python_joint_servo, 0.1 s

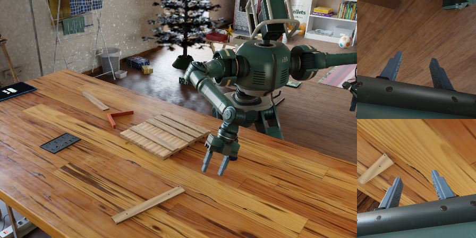R joints 108 41 -124 62 -91 75 19, 609 -444 841, 16 -37 -92, 2 93 -37, 56. L joints 117 68 -105 117 -77 94 123, 385 298 895, 0 -1 -100, -97 25 0, 54. Torso joints 243. Base. Camera 1623 -832 1592, -86 22 -45, 24 97 2
right.servo_j([1.894, 0.724, -2.167, 1.082, -1.595, 1.315, 0.330])
right.gripper.move(0.056)
left.servo_j([2.040, 1.185, -1.831, 2.040, -1.338, 1.645, 2.155])
left.gripper.move(0.054)
torso.move(0.243)
base.move(0.000, 0.000, 0.000)

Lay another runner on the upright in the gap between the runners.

right.servo_j([1.872, 0.764, -2.160, 1.084, -1.708, 1.285, 0.599])
left.servo_j([2.039, 1.185, -1.832, 2.041, -1.339, 1.644, 2.156])
